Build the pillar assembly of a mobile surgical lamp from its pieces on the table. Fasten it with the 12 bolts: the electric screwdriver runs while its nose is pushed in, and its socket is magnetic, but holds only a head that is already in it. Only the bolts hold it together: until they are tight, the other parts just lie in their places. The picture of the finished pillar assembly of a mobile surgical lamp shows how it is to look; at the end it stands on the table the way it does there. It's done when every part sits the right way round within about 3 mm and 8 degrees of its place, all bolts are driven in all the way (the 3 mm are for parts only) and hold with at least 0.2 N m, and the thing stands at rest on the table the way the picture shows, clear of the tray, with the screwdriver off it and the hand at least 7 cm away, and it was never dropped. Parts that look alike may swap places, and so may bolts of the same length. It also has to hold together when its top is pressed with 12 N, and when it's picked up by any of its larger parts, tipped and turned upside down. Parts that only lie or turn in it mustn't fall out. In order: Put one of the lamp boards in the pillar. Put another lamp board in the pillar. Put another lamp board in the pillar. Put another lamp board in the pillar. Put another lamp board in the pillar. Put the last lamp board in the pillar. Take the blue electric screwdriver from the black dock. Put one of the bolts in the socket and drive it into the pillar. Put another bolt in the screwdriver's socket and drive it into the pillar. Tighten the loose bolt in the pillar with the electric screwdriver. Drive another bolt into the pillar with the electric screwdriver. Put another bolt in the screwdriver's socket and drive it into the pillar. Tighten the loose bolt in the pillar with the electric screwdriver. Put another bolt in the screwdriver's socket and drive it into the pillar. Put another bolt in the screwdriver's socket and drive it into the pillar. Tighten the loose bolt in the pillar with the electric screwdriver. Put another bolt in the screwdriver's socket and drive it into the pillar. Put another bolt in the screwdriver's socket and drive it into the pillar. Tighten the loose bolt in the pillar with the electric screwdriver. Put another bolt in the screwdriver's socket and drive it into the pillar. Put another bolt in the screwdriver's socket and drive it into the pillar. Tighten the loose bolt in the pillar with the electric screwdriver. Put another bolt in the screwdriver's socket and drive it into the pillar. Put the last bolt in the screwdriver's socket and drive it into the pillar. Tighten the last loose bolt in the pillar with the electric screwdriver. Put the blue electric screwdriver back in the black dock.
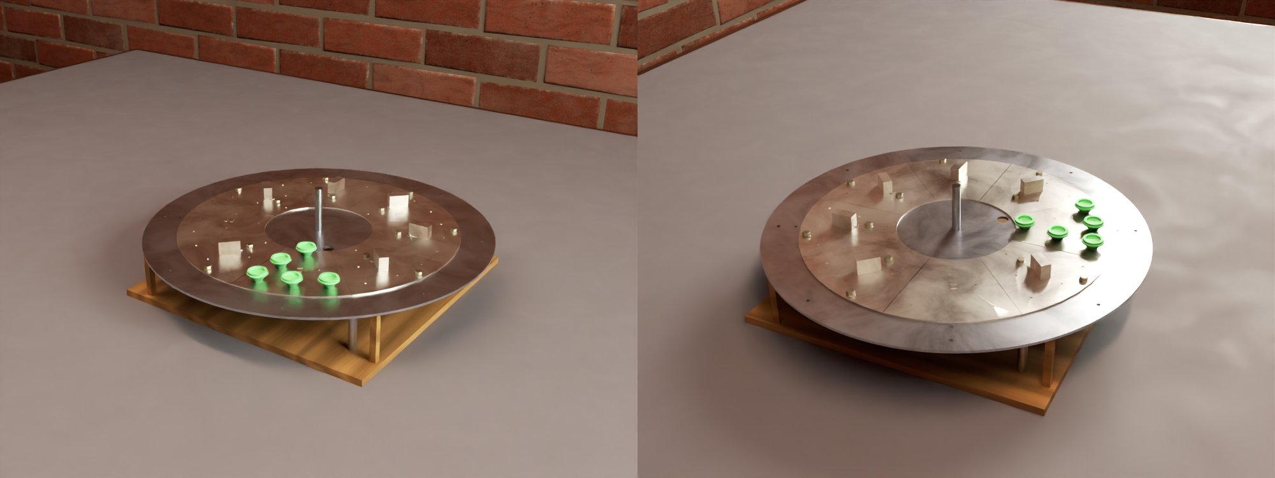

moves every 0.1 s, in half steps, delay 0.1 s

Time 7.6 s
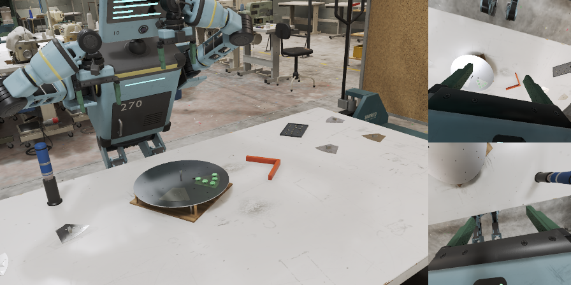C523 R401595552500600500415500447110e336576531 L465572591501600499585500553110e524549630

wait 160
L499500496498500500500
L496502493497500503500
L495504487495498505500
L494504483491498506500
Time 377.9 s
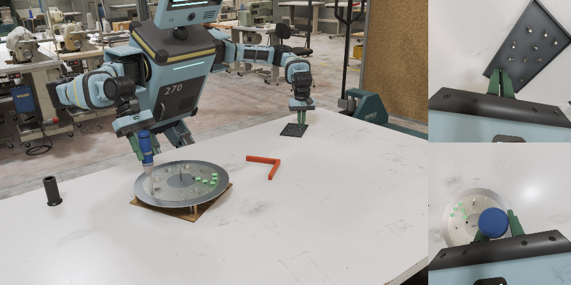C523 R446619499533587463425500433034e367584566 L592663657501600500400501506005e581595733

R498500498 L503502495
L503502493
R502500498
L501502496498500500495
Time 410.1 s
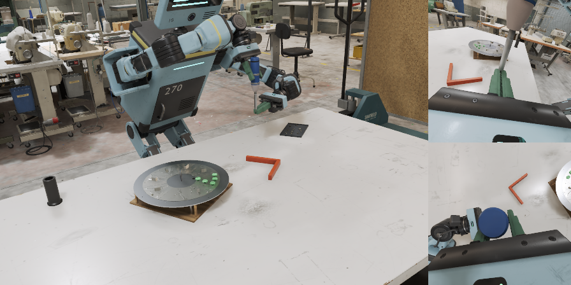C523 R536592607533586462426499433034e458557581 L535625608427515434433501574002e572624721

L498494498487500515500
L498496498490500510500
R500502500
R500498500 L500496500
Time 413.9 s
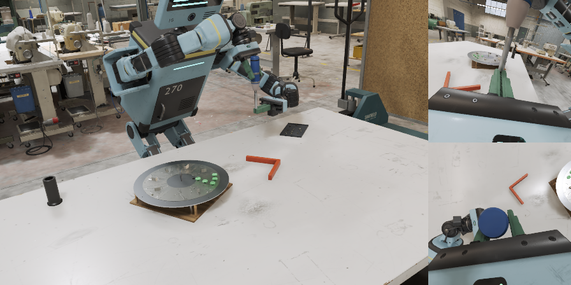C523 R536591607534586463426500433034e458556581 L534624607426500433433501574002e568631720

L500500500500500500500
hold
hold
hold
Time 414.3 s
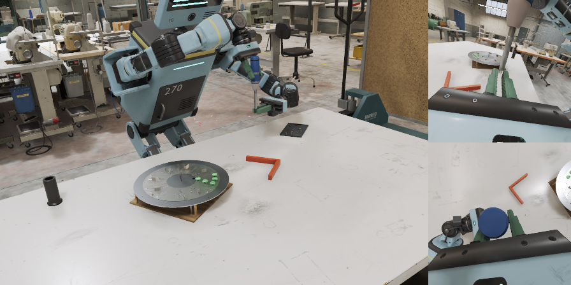C523 R536591607533587463425500433034e458556581 L534625607426500433433501574011e568631721

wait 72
R500494500 L502502502
R500488500 L508504508
R498482498 L516508517509500502500
R492482492 L524516525524500509500
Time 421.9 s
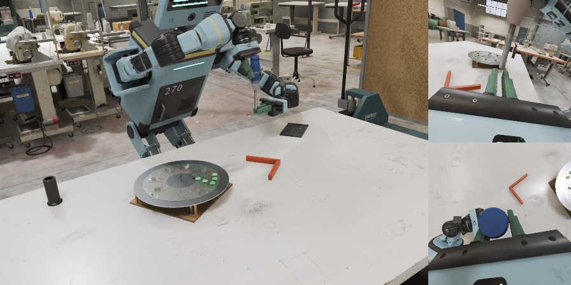C523 R536590607533587463426500433034e458556581 L535625608426500433433501574011e568631721

R481488478 L527522529542498515500
R462498457 L522526526560494520500
R448506442 L517526523570490521500
R439510429 L517528523572486521500
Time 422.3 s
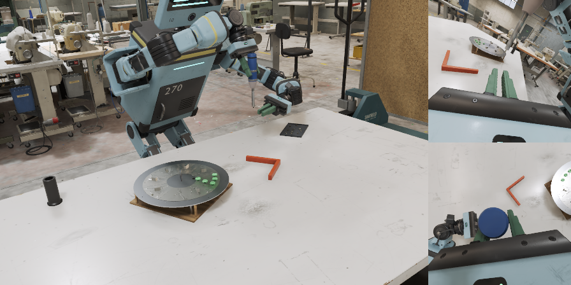C523 R532588602534587463426500433034e453556577 L540629613427512433433472569011e572624727

R437510428 L517526523573482523500e525436513
R437510428 L520524524573478523500
R435510428 L520522524570474521500
R432510425 L520524526570470519500
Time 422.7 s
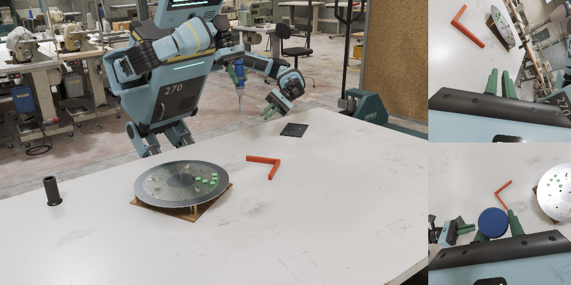C523 R519590586534586463426500433034e436559566 L544635618431536437434432533011e578610730

R432508425 L522524526567466518500
R432510425 L524522527565462516500
R435512426e410518483 L525520529565458516500
R435512426 L525520531565456514500
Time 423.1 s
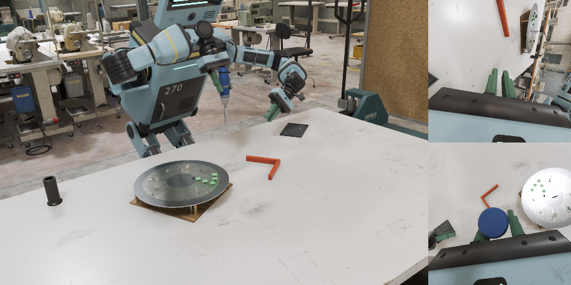C523 R504593570534587463426500433034e417565559 L549640624440557444444420478011e580600731

R435512426 L528518533562452513503e506456501
R435512428 L530516534557448510500
R437512428 L530516534555446508497
R439508425 L529514537555444506500
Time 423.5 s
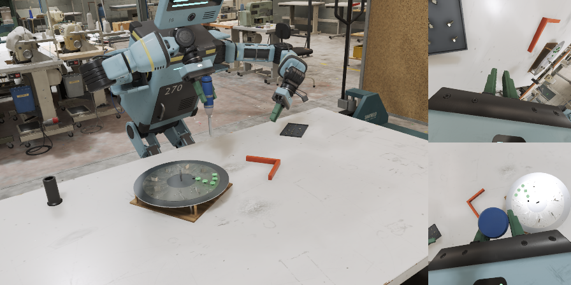C523 R490596554534587463426500433034e399570558 L555644631452575455469437428014e582591732

R438508423 L530512536552442503500
R436508424 L532512536549438499500
R437508428e440510515 L531510538545436498500
R439508427 L533508540542434497500
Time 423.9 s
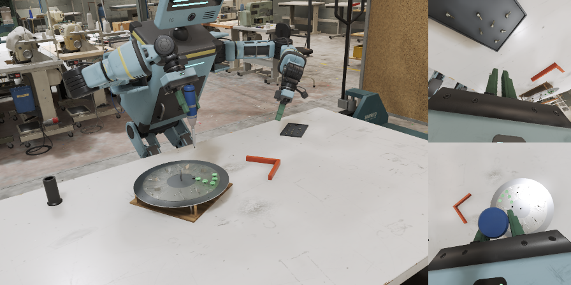C523 R476598537534587463426500433034e384574560 L562647639466589469508470405010e582586732

R439506427 L535504539539432493503
R437510428 L537502539537432490503
R438512432 L537502539534430488503e499476496
R446518440 L535506539530430485496
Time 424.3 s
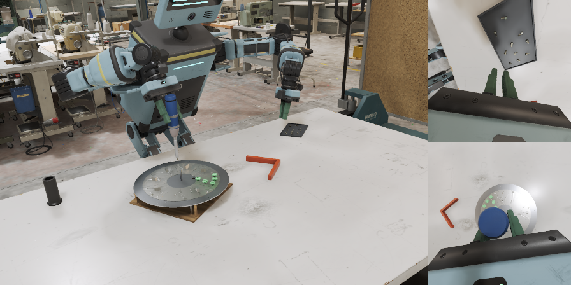C523 R462601521534587463426500433034e374577563 L570648647483597484555495416013e582581733

R459526454 L532514536525436484500
R473542469 L524530527519452486500
R486542483 L518538517510468490500
R492542493 L508544508505484495500
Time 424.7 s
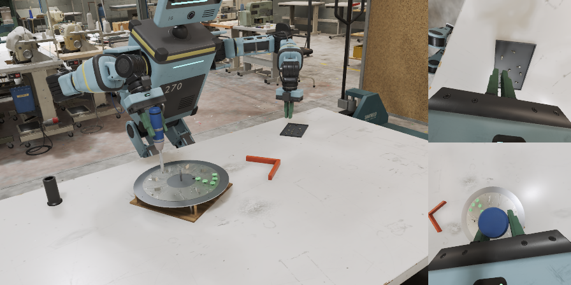C523 R453607510534587463426500433034e368579565 L577652655498600498586500449008e582579731

R498534498 L501538504
R500520500 L498526500
R500510502 L500516500
Le501496496
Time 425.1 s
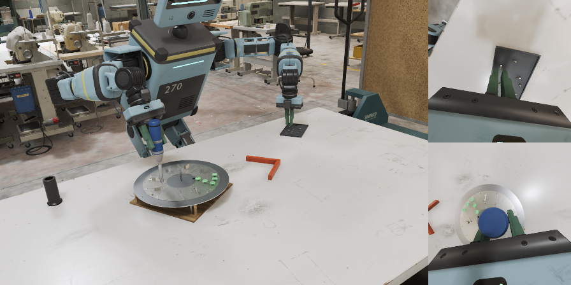C523 R452615509533587463425500433034e367581566 L578660656501600500590499456008e582582730

hold
hold
hold
hold
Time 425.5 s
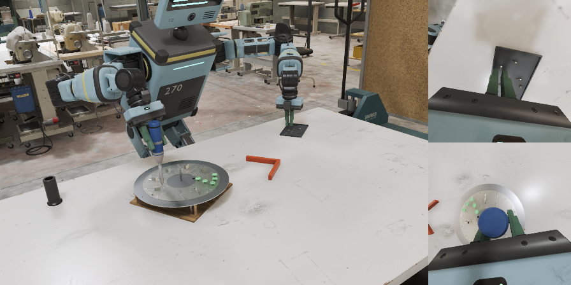C523 R452615509534586463425500433034e367582566 L578660656501600500590499455008e582581729

hold
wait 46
R500502500 L500502500500496500500
R500506500 L500508500500492500500
R500508500 L500510500500492500500
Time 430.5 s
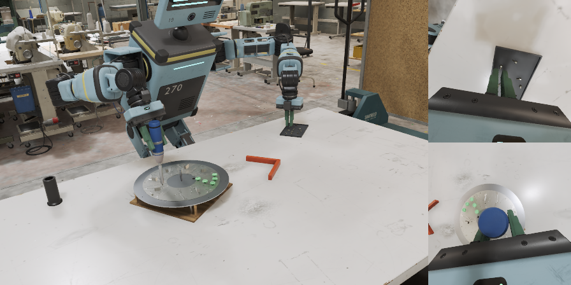C523 R452616509533587463425500433034e367582566 L578661656501600500590499456008e582581729

R500508500 L500508500
R500506500 L500506502500498500500
R500504500 L500506502
R500502500
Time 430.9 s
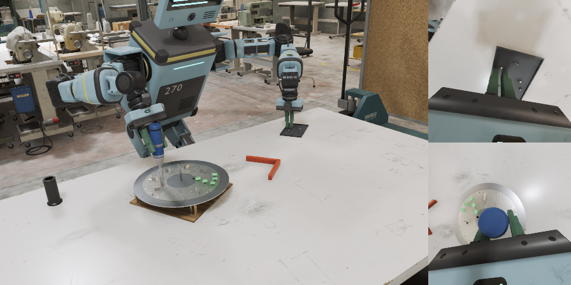C523 R452618509533587463425500433034e367583566 L578662656501600500592499460008e582582729

hold
hold
L500500500
hold
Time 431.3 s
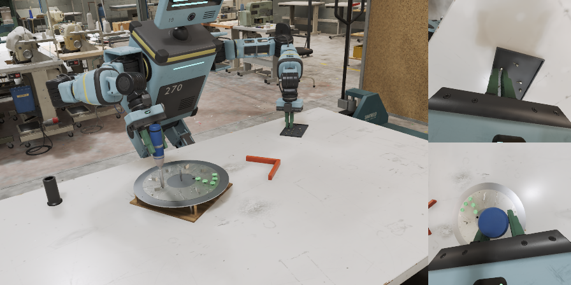C523 R452618509533587463425500433034e367583566 L578663656501600500592499460008e582582729

hold
hold
hold
hold
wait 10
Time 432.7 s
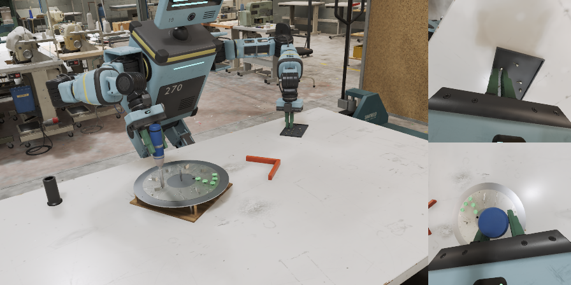C523 R452618509533587463425500433034e367583566 L578663656501600500592499460008e582582729

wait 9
R500500500
R498502502 L500502500
R500502500
R502502500 L500502500
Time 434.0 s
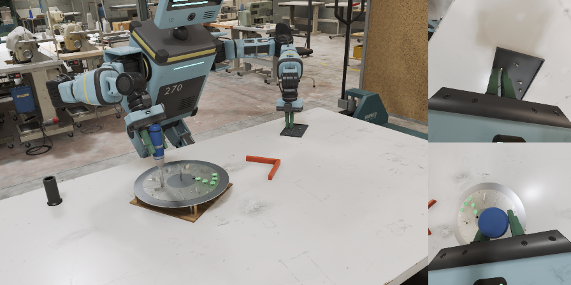C523 R452619509533587463425500433034e367583566 L578663656501600500592499460008e582583729

hold
hold
R500500502
R499500504
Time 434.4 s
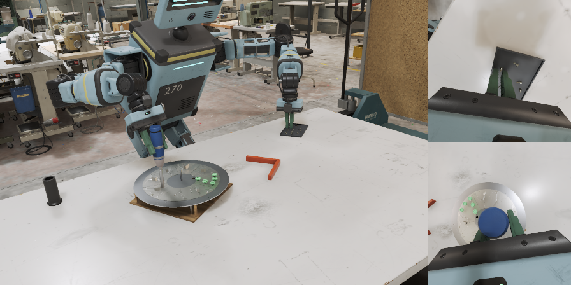C523 R452619509533587463425500433034e367583565 L578663656501600500592499460008e582583729

hold
R498500500
hold
R498500498
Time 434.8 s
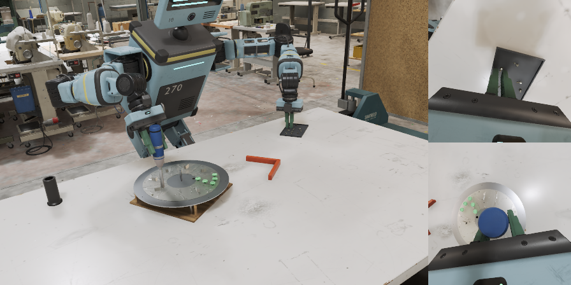C523 R452619509534586462425500433034e366583566 L578663656501600500592499460008e582583729

R500500498
R502500498
R502500500
R500500502
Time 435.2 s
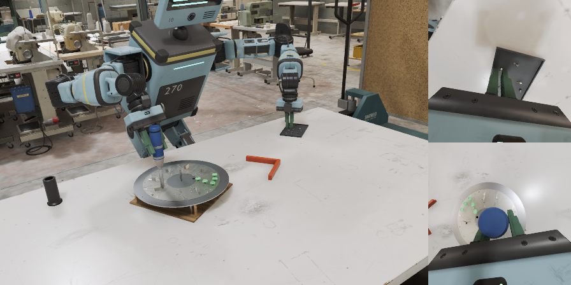C523 R452619509534587463425500433034e367583566 L578663656501600500592499460007e582583729

hold
hold
hold
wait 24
L500502500500500500503
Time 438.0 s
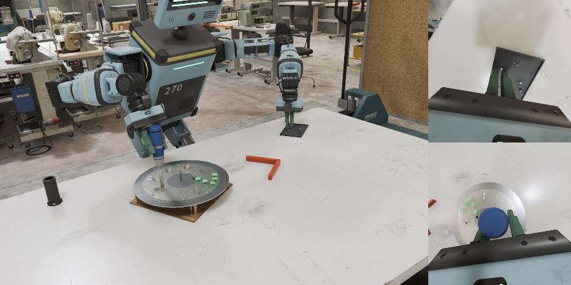C523 R452619509534586462425500433034e366583566 L578663656501600500592499460007e582583729

R500504500 L500502500500500500503
R500508500 L500502500500500500497
R500510500
R500510500
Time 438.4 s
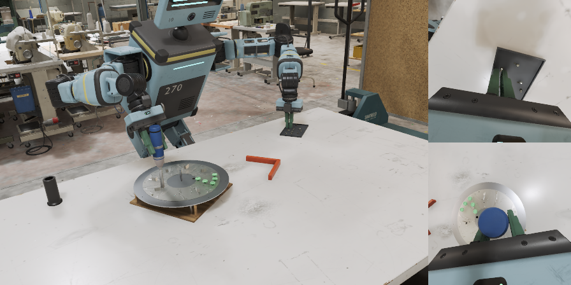C523 R452619509534586462425500433034e366583566 L578663656500600500592500460005e582583729

R502510500 L502502500
L502502502
hold
R500508500 L505502503
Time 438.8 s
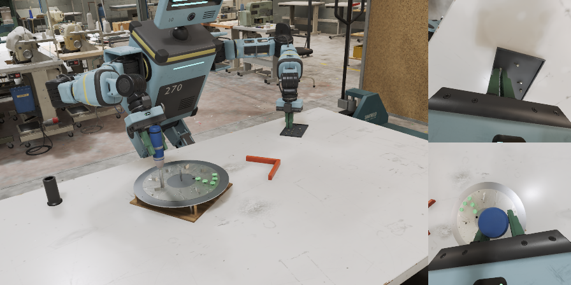C523 R452620509534586462425500433034e366583566 L578663656500600500592500460005e582583729

hold
L503502503
L503502503
L503502503
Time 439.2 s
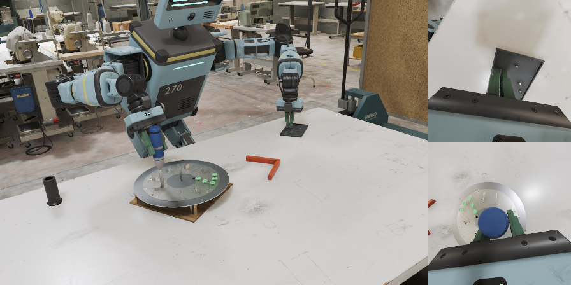C523 R452620509534586462425500433034e366583566 L578663656500600500592499460005e582583729

hold
L500502502500500500495
hold
R500508500
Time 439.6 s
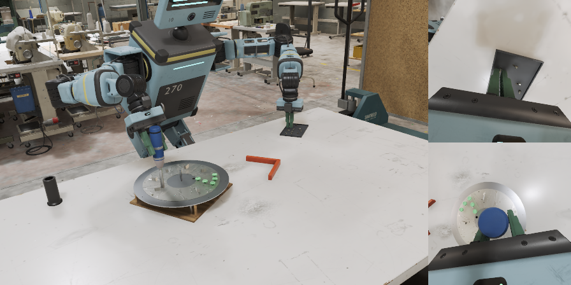C523 R452620509534586462425500433034e366583566 L578663657500600500592499460005e582583730

hold
hold
hold
hold
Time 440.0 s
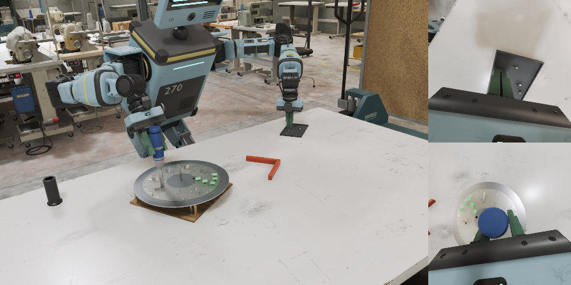C523 R452620509534586462425500433034e366583566 L578663657500600500592500460002e582583730

hold
R502508500
R500508500
hold
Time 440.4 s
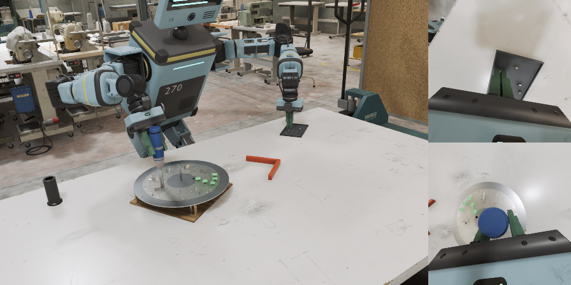C523 R452620509534586462425500433034e366583566 L578663657500600500592500460002e582583730

R500508500
hold
hold
hold
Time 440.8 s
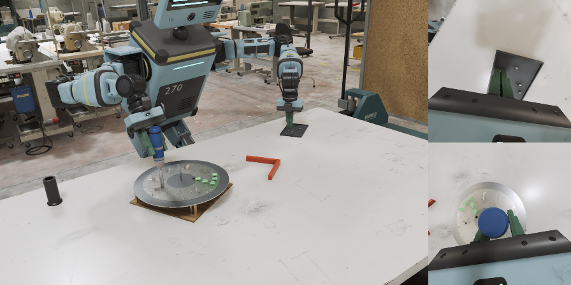C523 R452620509534586462425500433034e366583566 L578663657500600500592500460002e582583730

R500510500
hold
hold
hold
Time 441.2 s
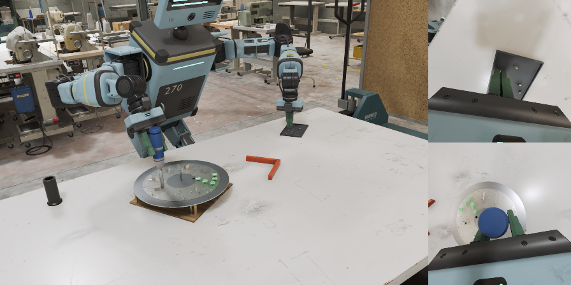C523 R452620509534586462426500433034e366583566 L578663657500600500592499460002e582583730

hold
hold
hold
R500510500
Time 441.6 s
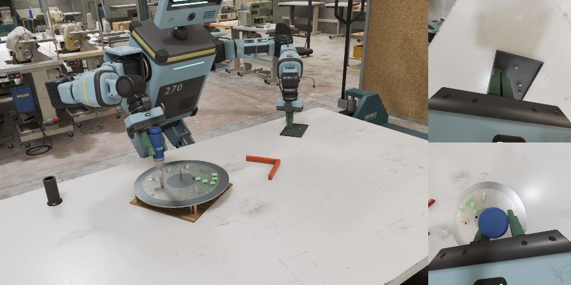C523 R452620509534586462426500433034e366583566 L578663657500600500592499460002e582583730

hold
hold
R500506500
R500504500
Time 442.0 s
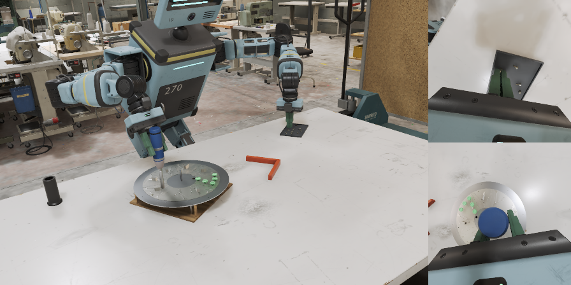C523 R452620509534586462425500433034e366583566 L578663657500600500592499460002e582583730

R502502500
R502500500
R500500500
hold
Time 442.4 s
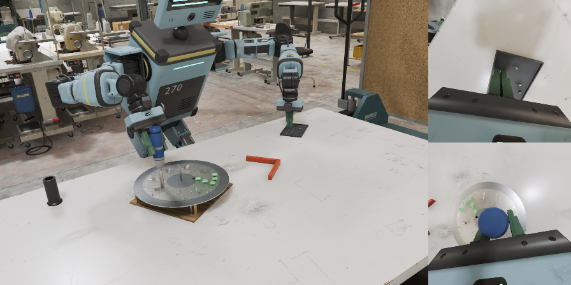C523 R452620509533586462425500433034e366583566 L578663657500600500592500460002e582583730

hold
hold
hold
hold
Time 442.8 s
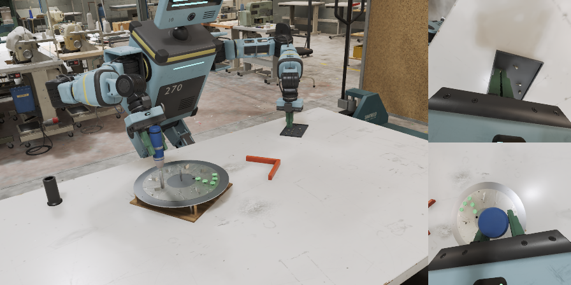C523 R452620509534586462426500433034e366583566 L578663657500600500592500460002e582583730

hold
hold
hold
hold
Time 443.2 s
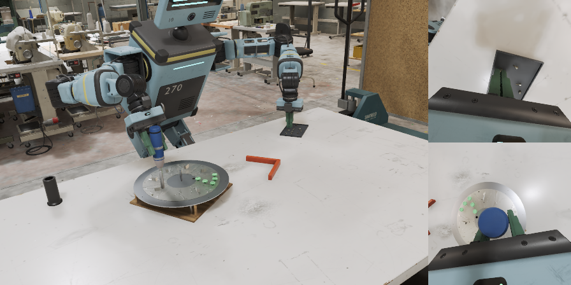C523 R452620509534586462425500433034e366583566 L578663657500600500592500460002e582583730

hold
hold
hold
hold
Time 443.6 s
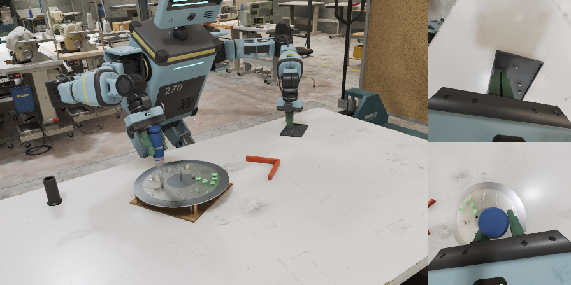C523 R452620509534586462425500433034e366583566 L578663657500600500592500460002e582583730

hold
hold
hold
hold
